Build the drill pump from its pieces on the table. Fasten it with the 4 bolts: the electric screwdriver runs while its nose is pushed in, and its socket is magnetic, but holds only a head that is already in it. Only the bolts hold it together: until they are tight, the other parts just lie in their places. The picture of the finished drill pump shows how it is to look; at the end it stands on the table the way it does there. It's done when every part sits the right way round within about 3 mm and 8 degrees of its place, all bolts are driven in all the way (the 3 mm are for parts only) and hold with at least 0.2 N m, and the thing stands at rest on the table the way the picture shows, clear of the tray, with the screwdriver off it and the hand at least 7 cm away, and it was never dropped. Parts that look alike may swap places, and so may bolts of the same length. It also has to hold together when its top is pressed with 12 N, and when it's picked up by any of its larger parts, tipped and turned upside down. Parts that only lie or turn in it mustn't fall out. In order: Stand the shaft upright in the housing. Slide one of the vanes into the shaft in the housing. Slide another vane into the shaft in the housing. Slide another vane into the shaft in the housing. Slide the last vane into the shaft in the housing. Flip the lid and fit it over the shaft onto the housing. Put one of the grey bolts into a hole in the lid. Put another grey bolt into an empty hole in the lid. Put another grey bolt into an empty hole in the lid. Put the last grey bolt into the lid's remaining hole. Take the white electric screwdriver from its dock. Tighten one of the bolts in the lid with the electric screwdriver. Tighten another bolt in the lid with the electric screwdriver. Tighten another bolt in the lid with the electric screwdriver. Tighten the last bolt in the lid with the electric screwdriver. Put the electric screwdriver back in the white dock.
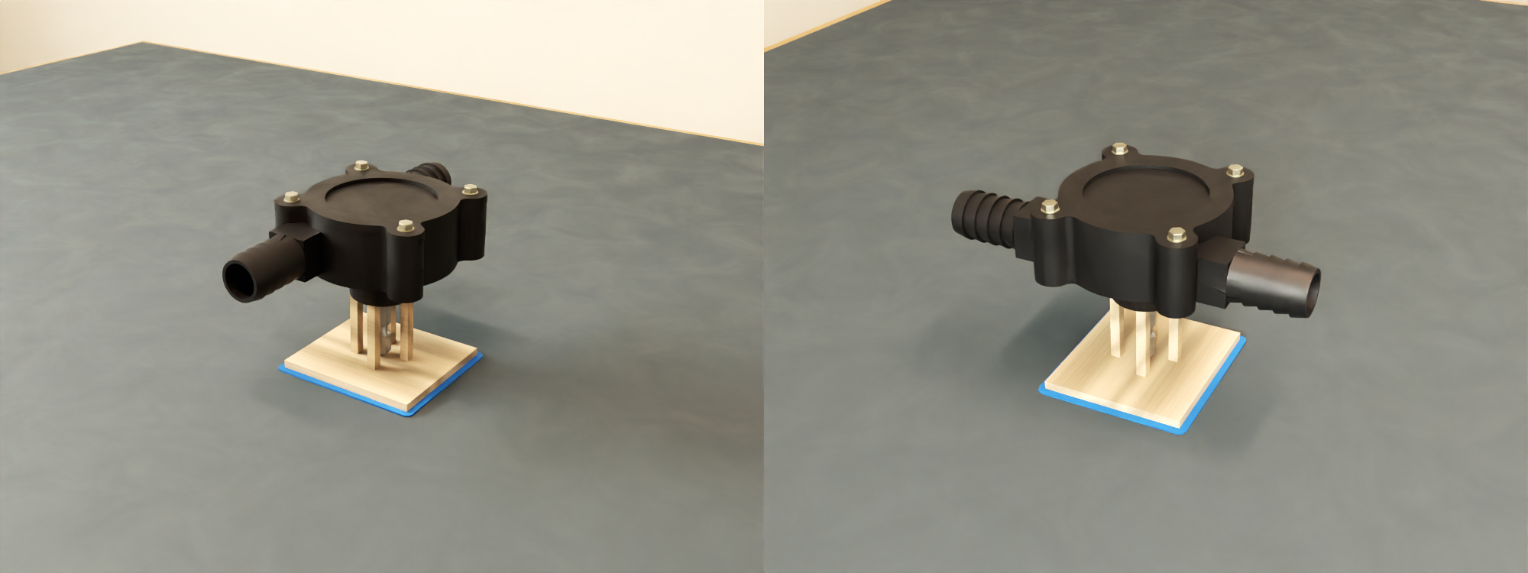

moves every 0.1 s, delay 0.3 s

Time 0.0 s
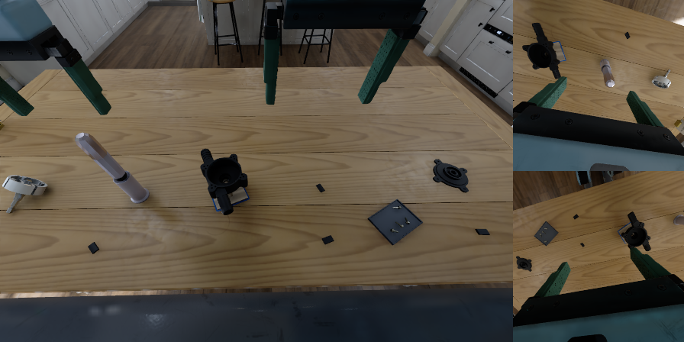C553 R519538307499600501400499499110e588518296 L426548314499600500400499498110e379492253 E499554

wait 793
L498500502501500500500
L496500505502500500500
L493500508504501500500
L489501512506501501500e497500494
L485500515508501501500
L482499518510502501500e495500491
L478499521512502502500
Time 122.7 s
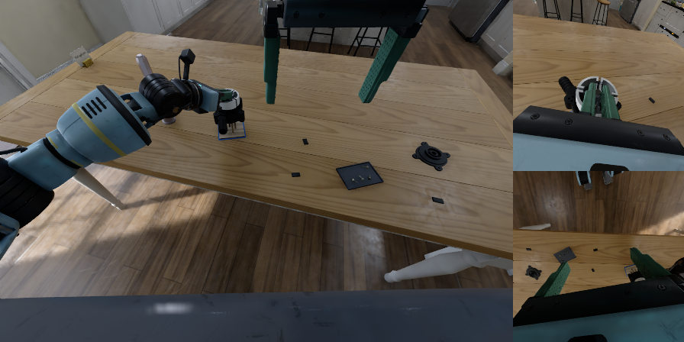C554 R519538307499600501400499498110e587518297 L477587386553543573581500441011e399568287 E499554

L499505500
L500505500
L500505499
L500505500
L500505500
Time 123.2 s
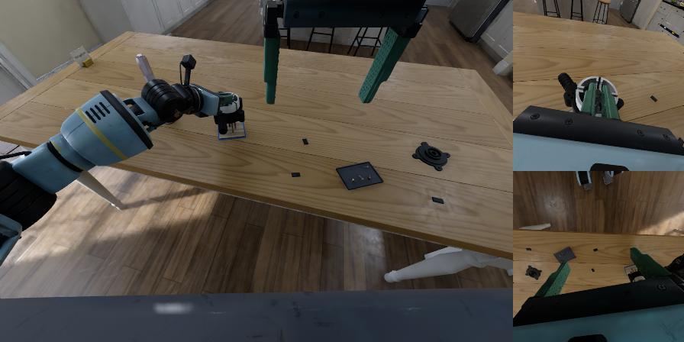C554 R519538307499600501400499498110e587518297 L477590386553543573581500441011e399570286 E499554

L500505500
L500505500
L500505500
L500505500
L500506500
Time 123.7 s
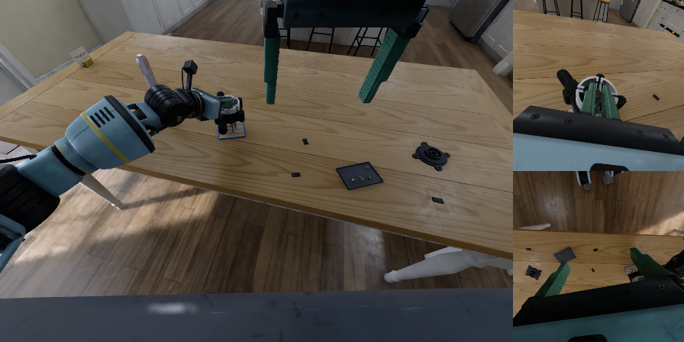C554 R519538307499600501400499498110e587518297 L477593386553543573581500441011e400571286 E499554

L500506499
L500505499
L500504499
L500504500
L500503500
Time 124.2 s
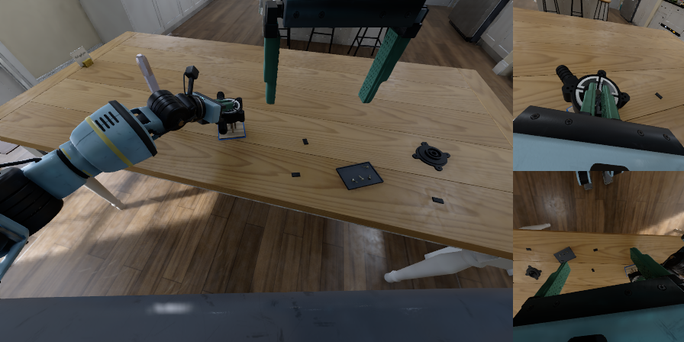C554 R519538307499600501400499498110e587518297 L477596386553543573581500441011e400573285 E499554

hold
hold
L500500500
hold
hold
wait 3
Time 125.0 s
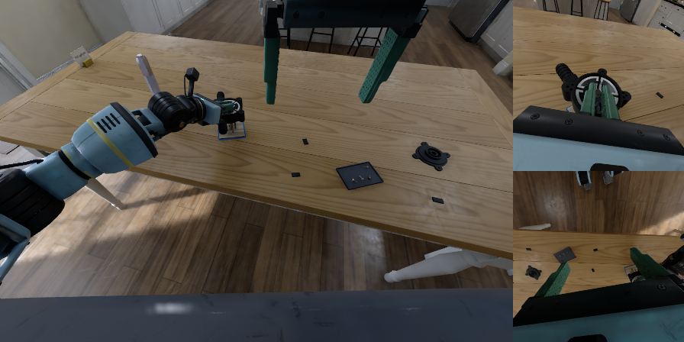C554 R519538307499600501400499498110e587518297 L477597386553543573581500441011e400573285 E499554

hold
L500500500500500500515
L500501500500500501509
hold
L500500500500500500500
L500499500
L500498500
L500495500
L500492500
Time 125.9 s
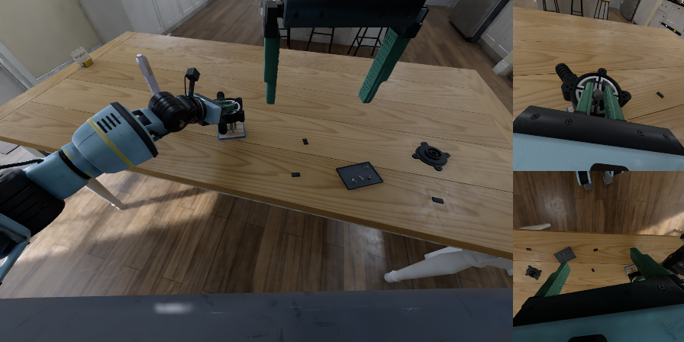C554 R519538307499600501400499498110e587518297 L477597386553543573581500441020e400573285 E499554

L500490500
L500490500
L500491500
L500493500
L500496500
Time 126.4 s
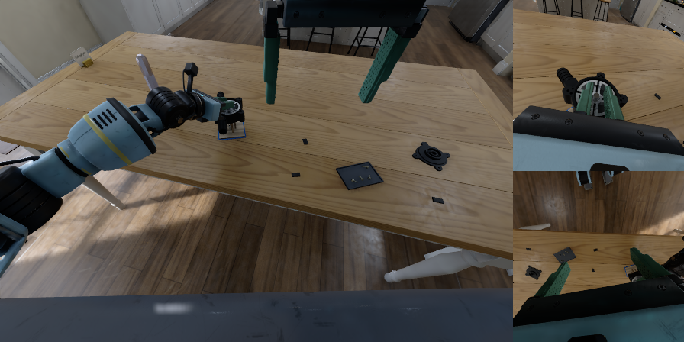C554 R519538307499600501400499498110e587518297 L477593386553543573581500441020e400571286 E499554

hold
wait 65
R500501500500501500500 L499499499
R500506501501504500500e503499499 L497498496
R499514502501508499460e506497497 L495496492499501501500
R499525504502515499460e509494495 L492492483497502502500
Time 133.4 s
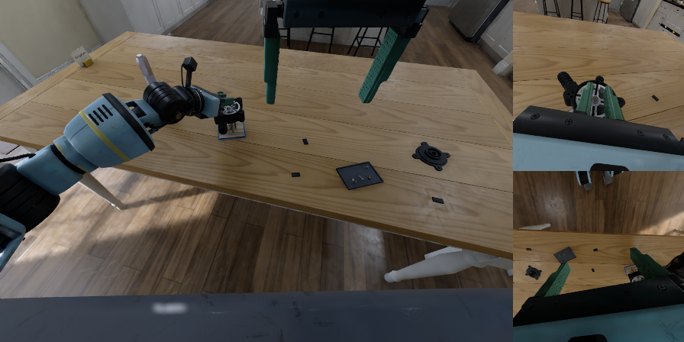C554 R519538307499600501400499498110e587518297 L477591386553543573581500441020e400571286 E499554

R500534506502522499460e511492493 L488489474495503503500
R500540507503528498460e508487492 L484483466494504504500
R501544507503531497460e502492496 L482483460493505506500
R501542507503533497466 L480479457492506507500
R501540507502533496500 L479479455492507507500
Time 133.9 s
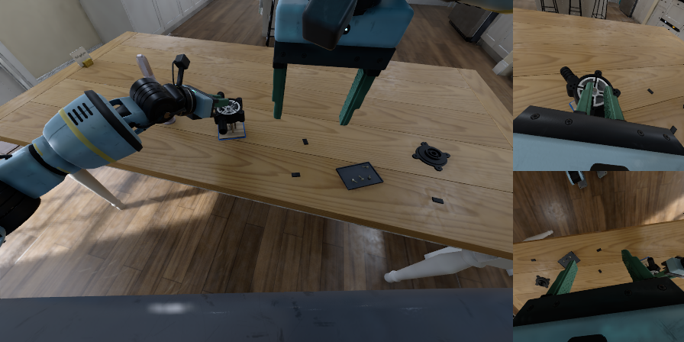C554 R521551309502600504403501526067e593514294 L474586376553549569579500439020e391566280 E499554

R502537508502533496500 L478480455492507507500e473476480
R502534508502533497500 L477481455492507507500
R503530507501534497500e495508504 L478481455492507508500
R504528506501534498500 L479481455492507508500
R504524506501534498500 L478480454492507508500e482480479
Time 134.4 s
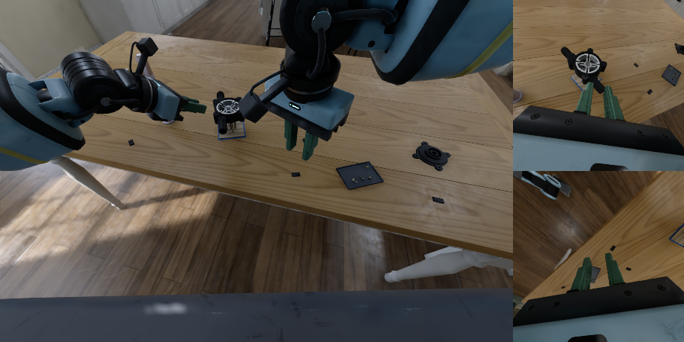C554 R520573313512599504438504578026e588518296 L461575353553564555572501430020e374554270 E499554

R503523507501533498500 L477480454492506508500
R502522507501533499500 L477481455492506509500
R502519507501534499500 L478482456493507509500
R503517507501534500500 L478481457493507508500
R504516507501534500500 L479481458493506508500
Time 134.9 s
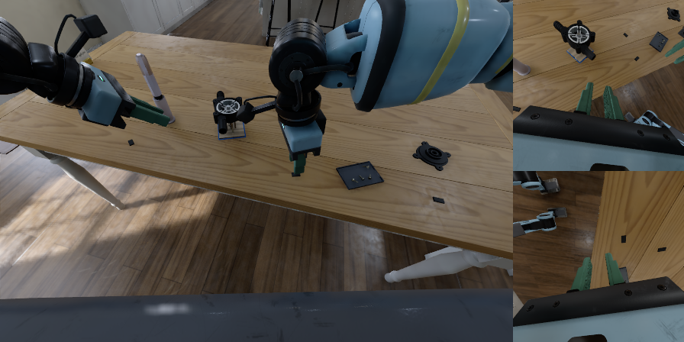C554 R522587316516599496497504600026e586523298 L449565328548578539563500423020e365544259 E499554

R504516507502534500500 L482483462494506508500
R503515506502534500500 L485486469495505507500e495488487
R503514507502534500500e506509499 L489490478496504505500
R504513508502533500500 L493494486
R505514507502534500500 L497498493499501501500
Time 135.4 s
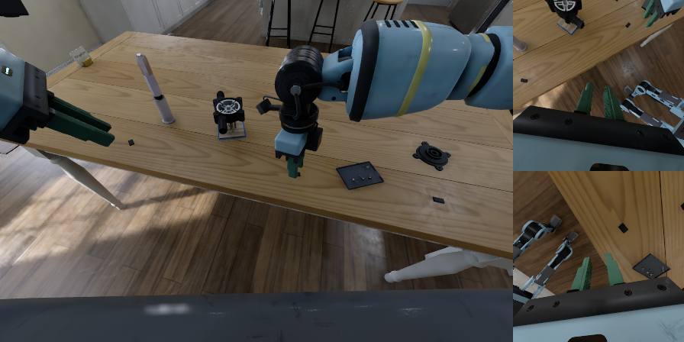C554 R523597320511599489559502581026e588528299 L438555306539589525554500416020e360538249 E499554

R504509508503534500500
R504508507503534500500 L500499500
R504509507503534500500e506500498
R504510508503533499500
R504509508503533499500
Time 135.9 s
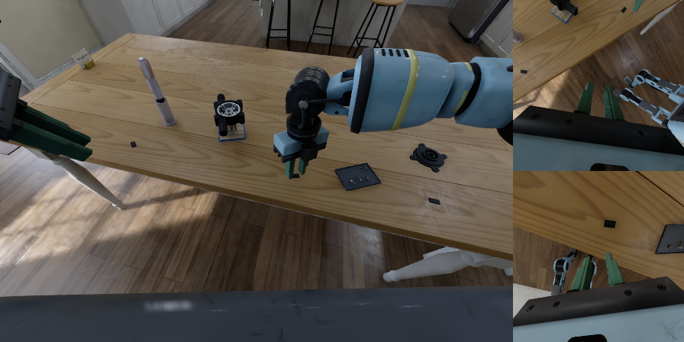C555 R523602324503599489596500529026e590532298 L433552300537590522552500415020e358536246 E499554

R505507508503534499500
R505508507503534498500
R506507508503534498500e501497500
R506507508503534498500 Le500501501
R506505507503533498500
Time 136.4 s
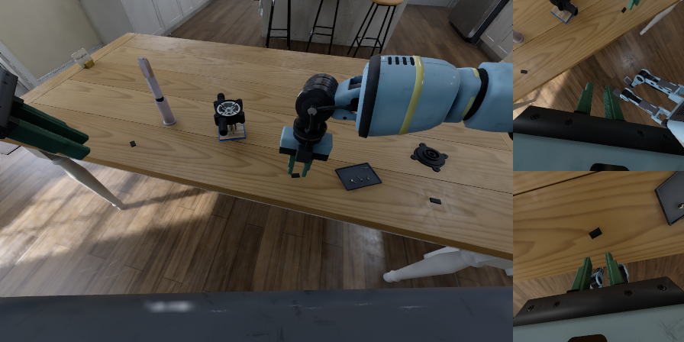C554 R528609328499600493596499471026e596535297 L437554300537590522552500415020e361539246 E499554

R506504508503533498500
R506508506501534497500
R506506506501533497500
R506507505502530497500
R505508504501525498500
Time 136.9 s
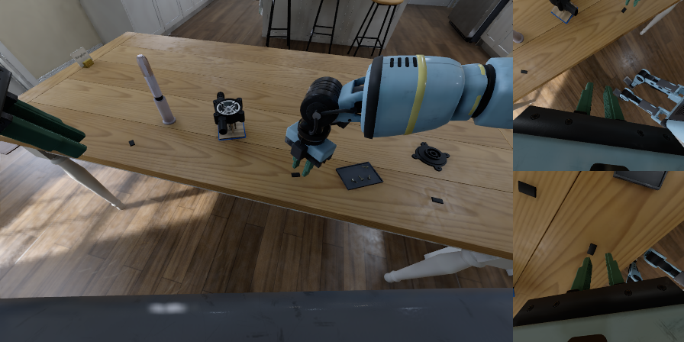C553 R532612333500600499554499416026e596532297 L437553299537590522552500415020e361537246 E499554

R503508502500517498500 L500500500
R502507501500510499500
R501506501501505500500
R500504501
R500502500
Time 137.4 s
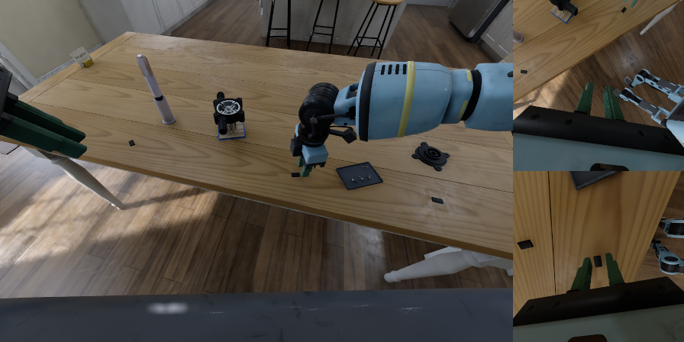C553 R534616335504600500512499401026e594533298 L437553299537590522552500415020e361537246 E499554

hold
hold
hold
hold
hold
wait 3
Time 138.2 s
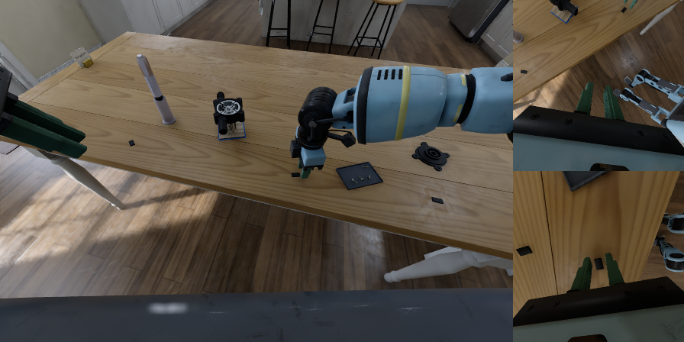C553 R534617335504600501508500400026e594534298 L437553299537590522552500415020e361537246 E499554

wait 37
R500501501
R500502501
R500503501
R500504501
R500505501
R500505501500501499500
R500504500
R500504500
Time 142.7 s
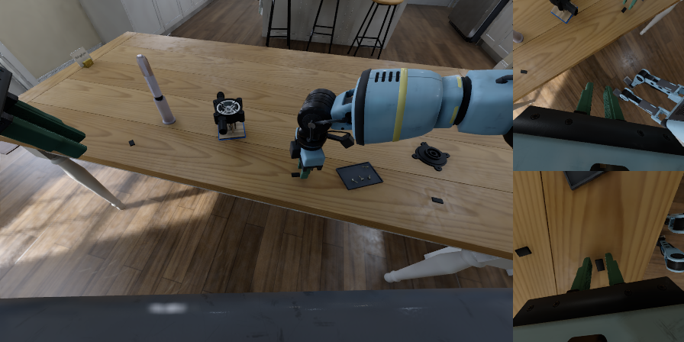C553 R534619336504600501508500400026e594535298 L437553299537590522552500415020e361537246 E499554

R500505500
R500504500
R500503500
R500503500
hold
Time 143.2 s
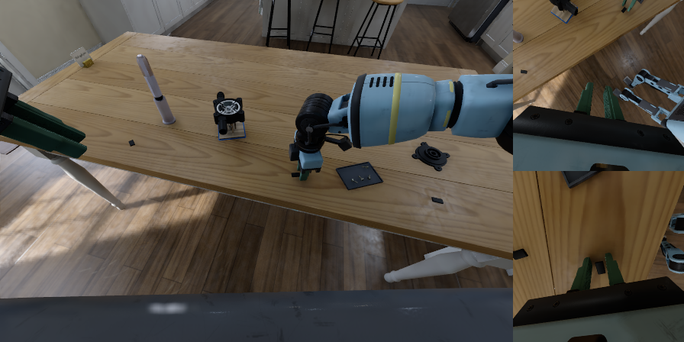C553 R534621336505600500507500400026e593537298 L437553299537590522552500415020e361537246 E499554

R500500500
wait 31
R500500500500500500493
hold
R500500500500500500493
hold
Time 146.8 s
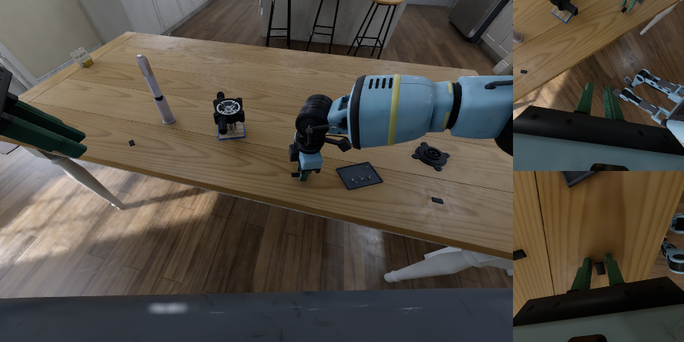C553 R534622336505600500507500400020e593537298 L437553299537590522552500415020e361537246 E499554

R500500500500500500494
hold
hold
hold
hold
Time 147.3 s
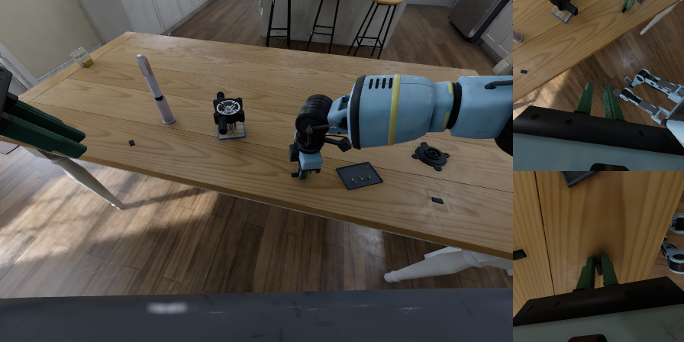C553 R534622336505600500507500400014e593537298 L437553299537590522552500415020e361537246 E499554

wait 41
R499499500
R499496500
R497492501500498501500
R491489502501494503500
R483487504502489504500
R473485508503482507500
R464484510503476510500
R458486510503472511500
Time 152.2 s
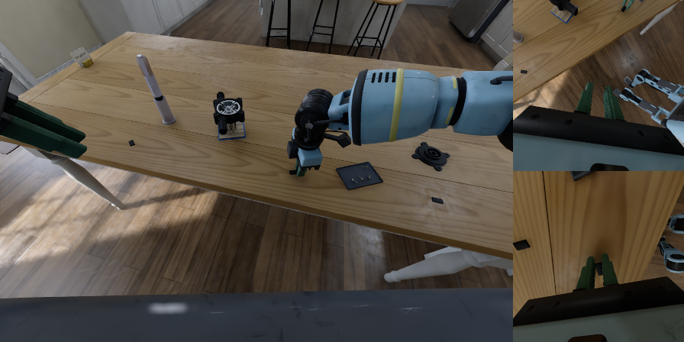C553 R530617337501600502516502401014e592535299 L437553299537590522552500415020e361537246 E499554

R454487510504470512500
R453486510506470513500
R455483510509470513500
R457481509511471513500
R459480509512472513500
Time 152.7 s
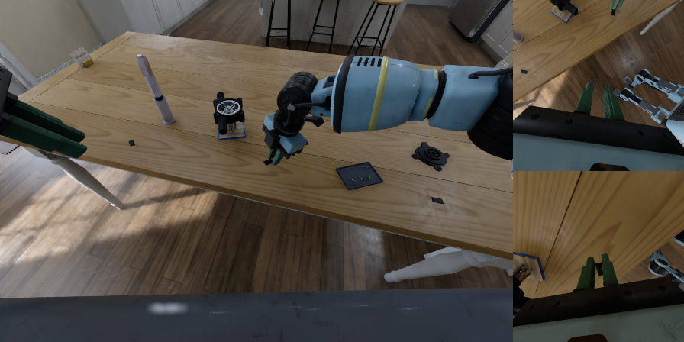C553 R507609342479598504562517423014e584539301 L437553299537590522552500415020e361537246 E499554

R462482510513474513500e489506502
R465483511514477513500
R469483511515479511500
R474484511516481510500
R477484510516484511500
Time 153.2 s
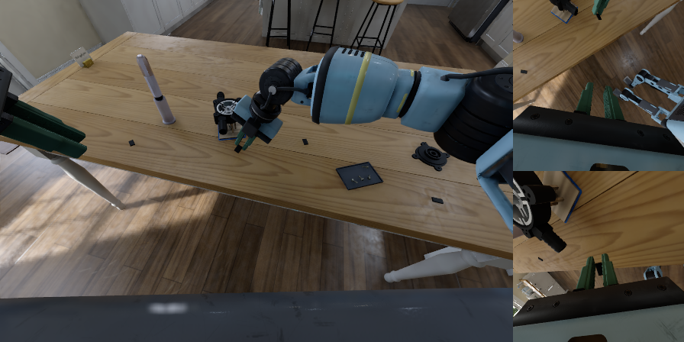C553 R485599346453588508583547469014e578542302 L437553299537590522552500415020e361537246 E499554

R478485508515486511500
R479485508514487511500
R480487508513488511500
R483487508514490510500
R486488508514491509500
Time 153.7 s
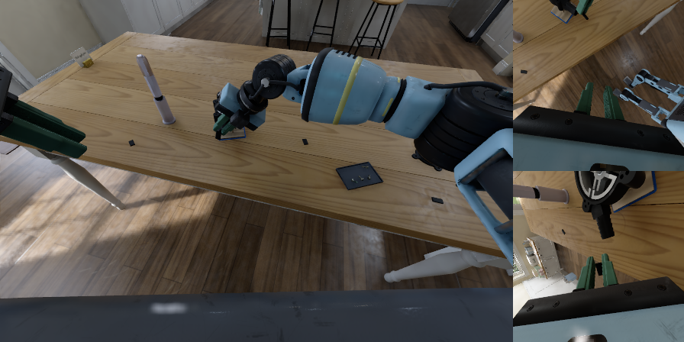C553 R472590351433573514574566511014e574548302 L437553299537590522552500415020e361537246 E499554

R489489507515493507500
R490490508516494507500
R491490508516494508500
R492491509515494509500
R492491510516495509500
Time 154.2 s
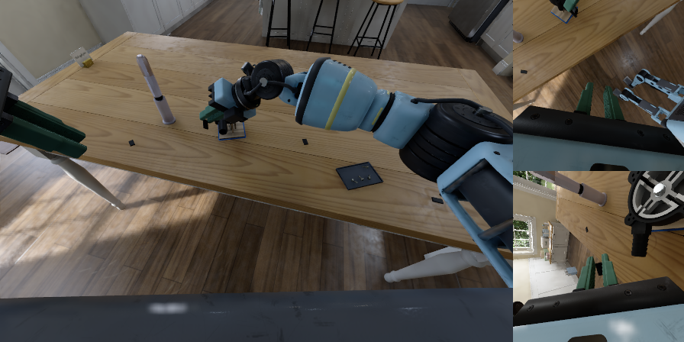C553 R465584355420557520559569541014e573554302 L437553299537590522552500415020e361537246 E499554

R494491511517496509500
R497491513520497509500
R500493516523499509500
R504495519526502508500
R508498521528505506500
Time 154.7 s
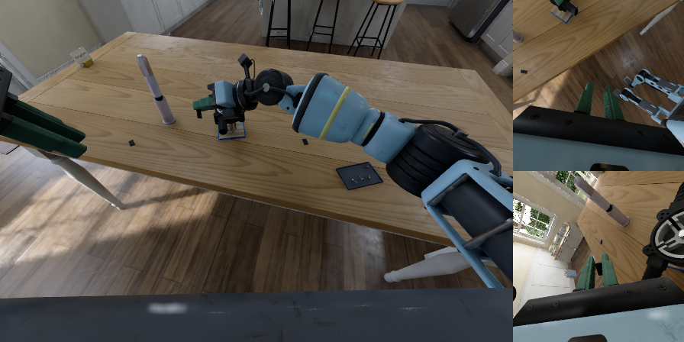C553 R461579360411537525544562565014e572562300 L437553299537590522552500415020e361537246 E499554

R513502523530508503500
R518508523529511501500
R519513520525512499500
R517515516521511497500
R513513511515509497500
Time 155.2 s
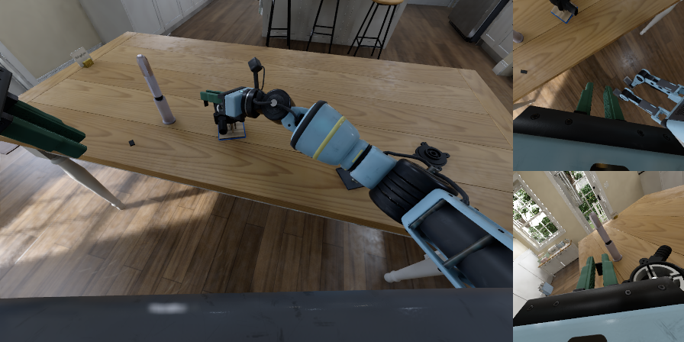C553 R467579373412507547548523585014e569581293 L437553299537590522552500415020e361537246 E499554

R509510507509506498500
R504506503
R500504501
hold
R500501500
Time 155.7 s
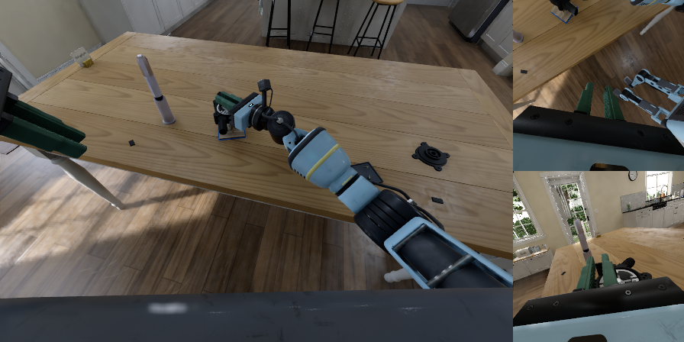C553 R473586379420497560560500580014e565592286 L437553299537590522552500415020e361537246 E499554

hold
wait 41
R501501500
R502502501
R502503502
R501504502
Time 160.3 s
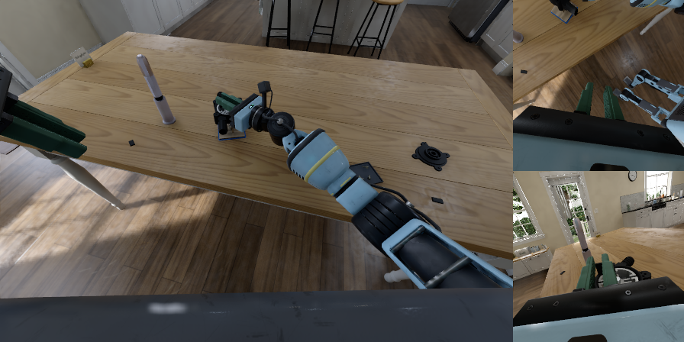C553 R473586379420497559559500580014e565592286 L437553299537590522552500415020e361537246 E499554

R502504502
R502505502
R502505502
R501505501
R500505500500499500500
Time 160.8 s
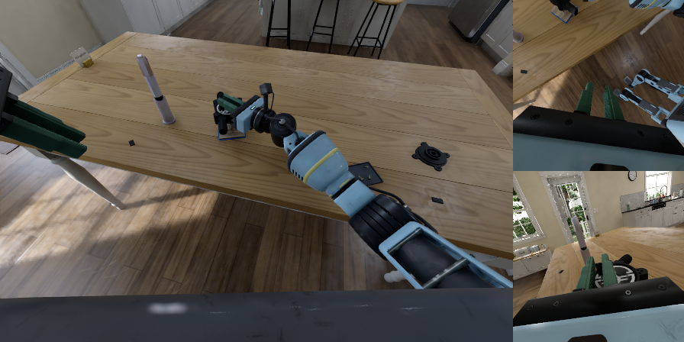C553 R474588380420497559559501580014e563593285 L437553299537590522552500415020e361537246 E499554

R500504499
R499504498
R498503497
R497502497
R497502497
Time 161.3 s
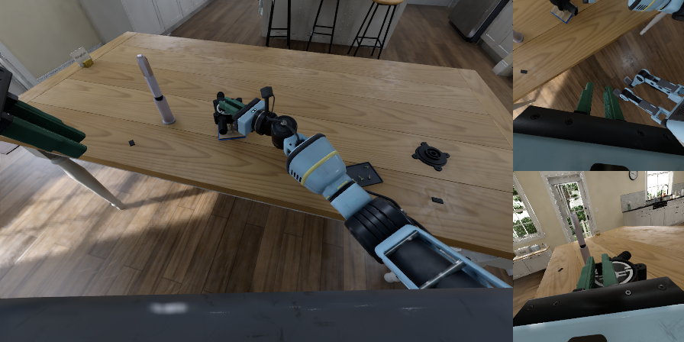C553 R474591380419497559559501581014e561594284 L437553299537590522552500415020e361537246 E499554

R497503497
R498503497
R499503498500501500500
R500503499
R500503499
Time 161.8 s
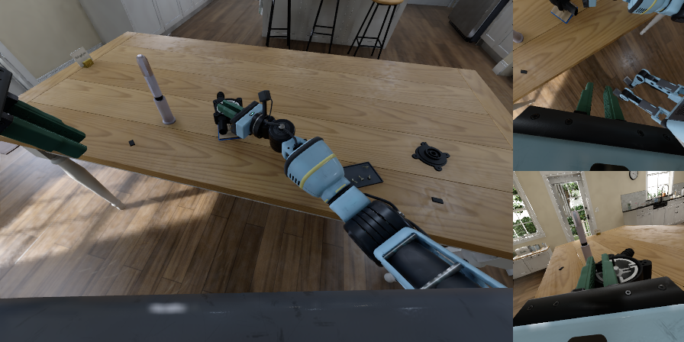C553 R473592378419497559559501581014e561596283 L437553299537590522552500415020e361537246 E499554

hold
hold
hold
hold
hold
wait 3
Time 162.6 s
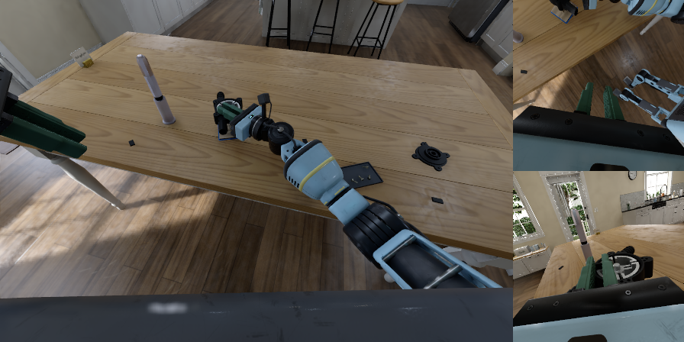C553 R473593378420497560560501580014e561596282 L437553299537590522552500415020e361537246 E499554

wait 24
R500500500500500500515
R500500500500500500506
hold
hold
hold
R500499500
R500498500
R500496500
R500493499
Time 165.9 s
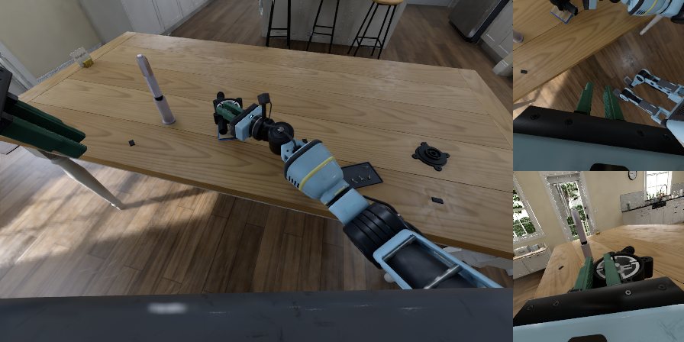C553 R473593378420497559560501580020e561596282 L437553299537590522552500415020e361537246 E499554

R500492499
R501492500
R500492501
R500494501
R500498500
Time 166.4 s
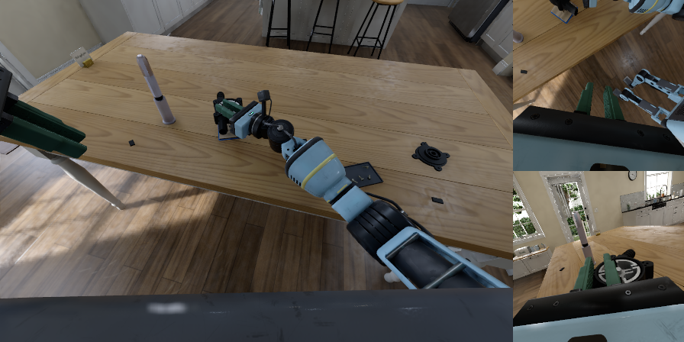C553 R473591377420497560560501580020e563595283 L437553299537590522552500415020e361537246 E499554

hold
hold
R500500500
hold
hold
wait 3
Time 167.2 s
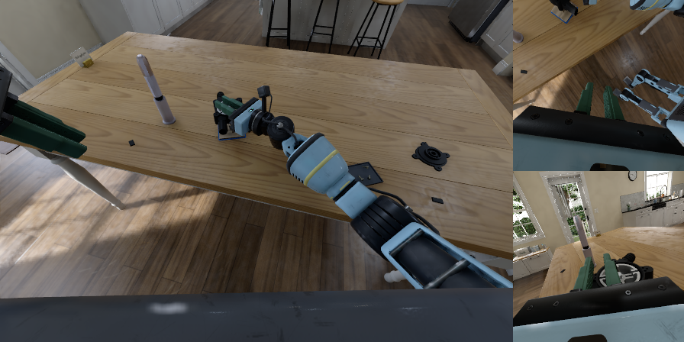C553 R473588378420497559559501580020e564593285 L437553299537590522552500415020e361537246 E499554

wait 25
R501499499501498499500
R502498497502496496506
R504497493504492492500
R506494490507488487500
R509493487510485484500
R512492485512482482500
R513494484513481480500
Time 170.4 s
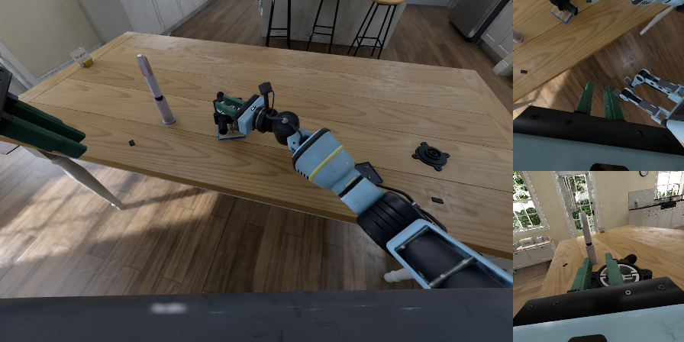C553 R474587375414502552552491585026e567592286 L437553299537590522552500415020e361537246 E499554

R515495485513481481500
R516498487512481482500
R517501488512482483500
R518502490512483484500
R518502491512484484500
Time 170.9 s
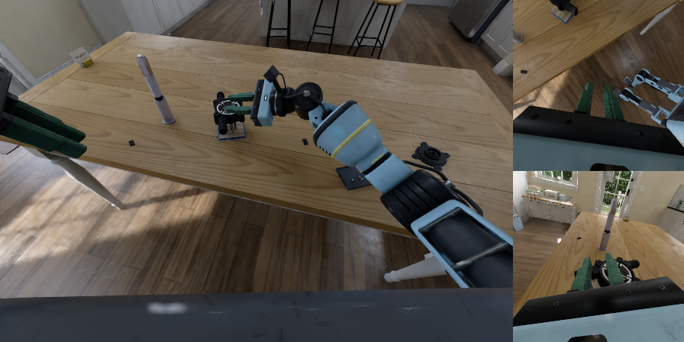C553 R483584367406527522508456589026e577579293 L437553299537590522552500415020e361537246 E499554

R518504493511485485500
R518506494510486485500
R517507494510486486500
R518507494510486486500
R519508496511486486500
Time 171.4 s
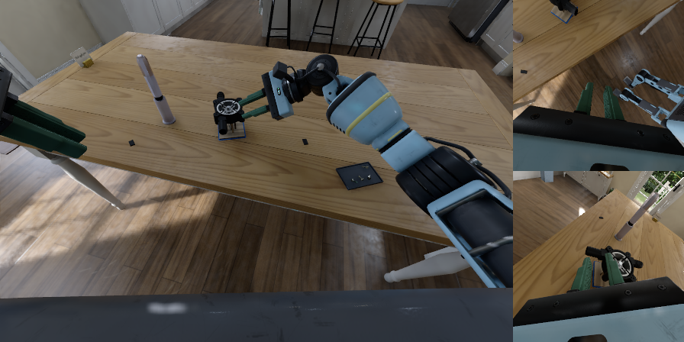C553 R493586363414552504468441574026e580569297 L437553299537590522552500415020e361537246 E499554

R519509497511487487500
R521511498511487487500
R523513498510486486500
R525515499510486485500
R526516500511486484500
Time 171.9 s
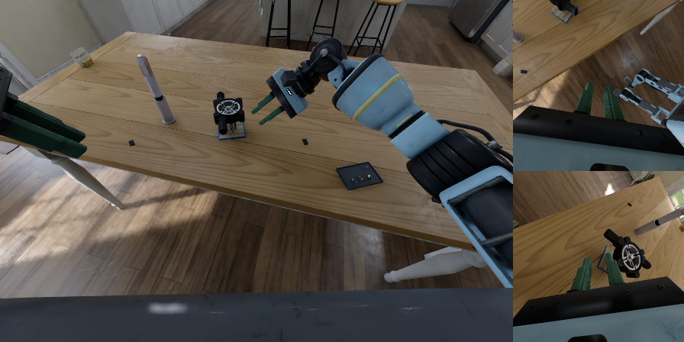C553 R504591361430572496436440548026e582563299 L437553299537590522552500415020e361537246 E499554

R530518501511485483500
R534522502510484481500
R539525504509483479500
R543527505506483478500
R544527505503485478500
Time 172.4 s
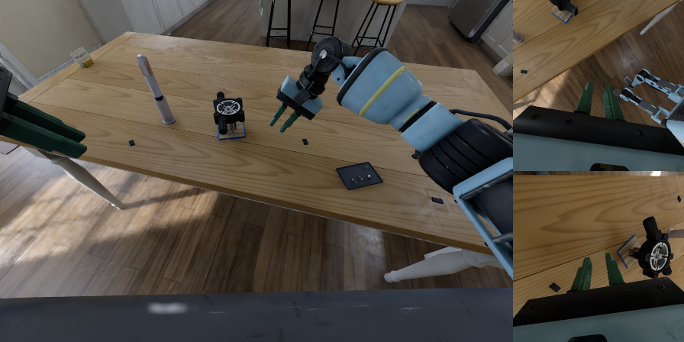C553 R519600362458591497410458515026e584558299 L437553299537590522552500415020e361537246 E499554

R540524505501487480500
R530521503500491484500
R520517501500494489500
R511512500500497494500
R504507500
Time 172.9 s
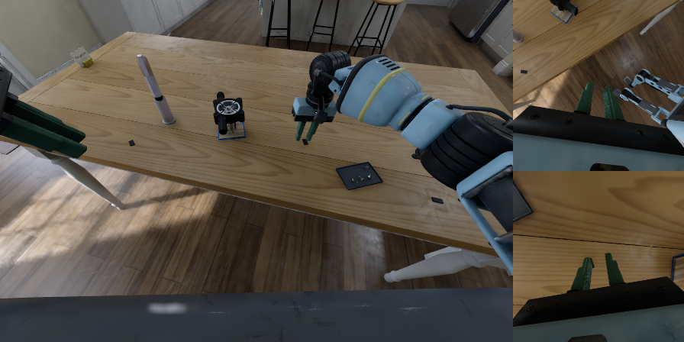C553 R539613365492600496401492489026e583556300 L437553299537590522552500415020e361537246 E499554

R500503500
hold
hold
hold
hold
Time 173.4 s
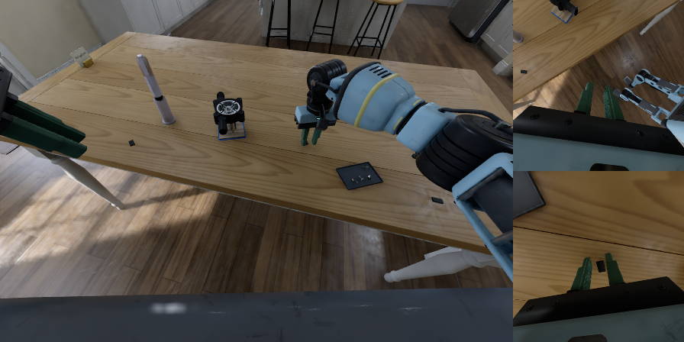C553 R543617365500600496401499485026e582557300 L437553299537590522552500415020e361537246 E499554

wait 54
R500501500
R500501501
R500502502
R499503502
R499504502500501499500
R500504502
R501504502500501500500
R501504502
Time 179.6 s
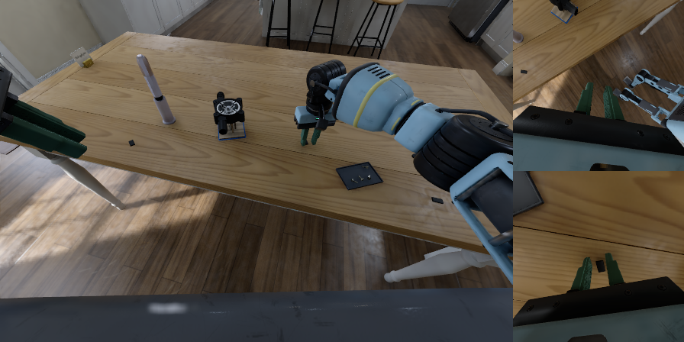C553 R543619366500600496401500485026e580558300 L437553299537590522552500415020e361537246 E499554

R500504501
R499504500
R500504500
R500504500
hold
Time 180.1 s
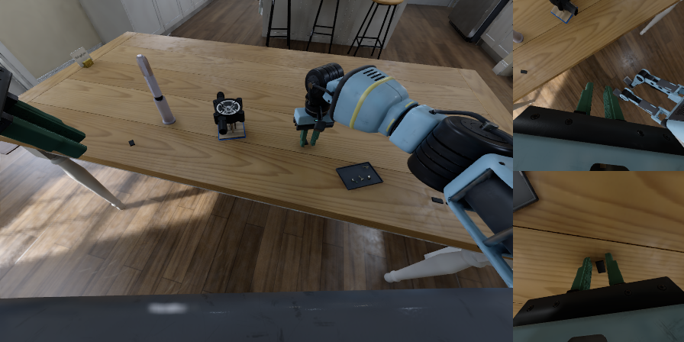C553 R543621366500600496401500487026e579559300 L437553299537590522552500415020e361537246 E499554

R500501501
hold
R500500500
hold
hold
